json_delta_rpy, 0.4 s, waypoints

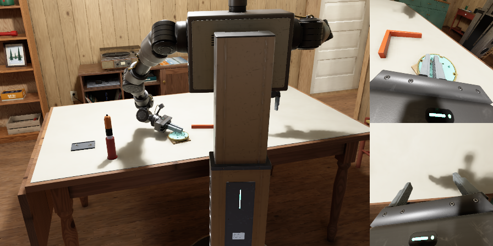R 427 -218 883, 0 0 -100, 37 -93 0, 103. L 374 231 802, -35 -90 -26, -93 37 0, 8. Base. Camera -1201 170 1509, 92 2 -39, 1 -100 -3

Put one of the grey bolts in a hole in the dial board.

{"right": {"position": {"x": 0.1, "y": -0.2, "z": -0.1}}, "left": {"position": {"x": 0.0, "y": -1.0, "z": -1.9}, "grip": 0.05}}
